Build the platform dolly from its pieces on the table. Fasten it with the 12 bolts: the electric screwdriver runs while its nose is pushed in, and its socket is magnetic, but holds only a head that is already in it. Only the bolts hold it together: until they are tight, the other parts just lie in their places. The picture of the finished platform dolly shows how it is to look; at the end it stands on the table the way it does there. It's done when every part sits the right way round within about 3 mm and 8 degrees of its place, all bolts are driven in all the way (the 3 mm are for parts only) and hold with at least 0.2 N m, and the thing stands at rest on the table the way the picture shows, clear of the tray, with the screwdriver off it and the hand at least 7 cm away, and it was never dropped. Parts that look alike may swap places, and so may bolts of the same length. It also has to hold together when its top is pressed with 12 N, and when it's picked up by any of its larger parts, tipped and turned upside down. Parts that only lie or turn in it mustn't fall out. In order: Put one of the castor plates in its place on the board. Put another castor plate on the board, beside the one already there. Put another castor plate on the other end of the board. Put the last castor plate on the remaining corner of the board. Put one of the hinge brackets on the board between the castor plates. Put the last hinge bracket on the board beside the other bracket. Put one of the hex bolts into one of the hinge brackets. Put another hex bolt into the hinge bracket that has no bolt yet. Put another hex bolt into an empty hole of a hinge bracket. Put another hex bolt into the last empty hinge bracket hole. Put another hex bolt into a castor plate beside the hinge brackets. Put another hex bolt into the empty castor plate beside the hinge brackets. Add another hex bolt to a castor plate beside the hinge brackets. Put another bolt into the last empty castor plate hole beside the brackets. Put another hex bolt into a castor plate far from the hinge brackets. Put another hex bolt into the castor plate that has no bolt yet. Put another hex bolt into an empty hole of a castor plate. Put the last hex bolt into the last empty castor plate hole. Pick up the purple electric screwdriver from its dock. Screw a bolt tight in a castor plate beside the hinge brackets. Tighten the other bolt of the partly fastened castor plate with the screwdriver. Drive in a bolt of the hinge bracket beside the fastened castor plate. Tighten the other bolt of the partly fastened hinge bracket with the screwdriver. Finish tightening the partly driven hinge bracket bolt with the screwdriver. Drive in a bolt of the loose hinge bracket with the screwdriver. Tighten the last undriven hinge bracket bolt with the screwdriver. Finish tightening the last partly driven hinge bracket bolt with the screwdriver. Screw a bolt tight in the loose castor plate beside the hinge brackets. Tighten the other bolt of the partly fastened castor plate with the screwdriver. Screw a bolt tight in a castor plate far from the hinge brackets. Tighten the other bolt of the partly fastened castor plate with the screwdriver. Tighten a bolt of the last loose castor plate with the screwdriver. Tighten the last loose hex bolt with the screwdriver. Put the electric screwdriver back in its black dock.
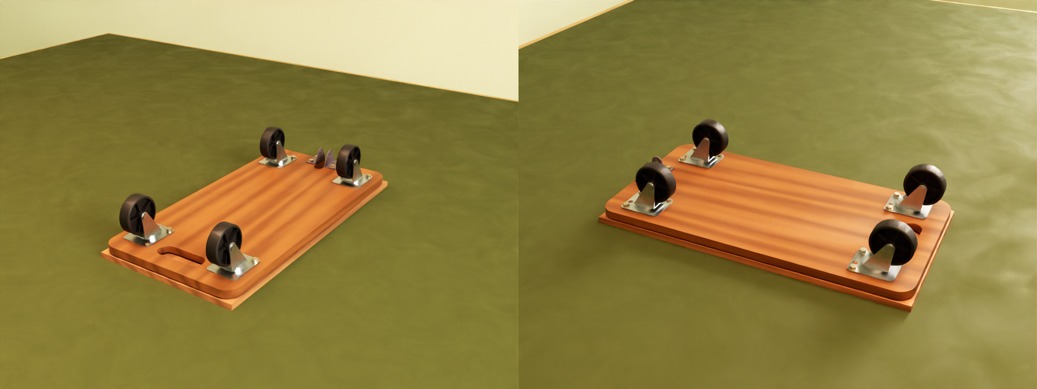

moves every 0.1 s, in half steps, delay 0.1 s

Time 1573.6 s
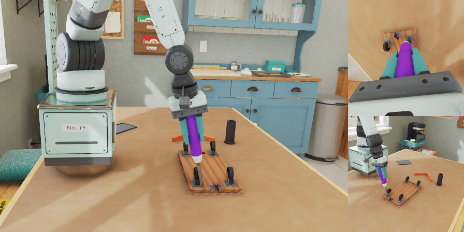C516 R517580456526596510404526490031e465451449

R476508492506500486500
R479508493505500487500
R481506493504500489500
R483504493505500491500
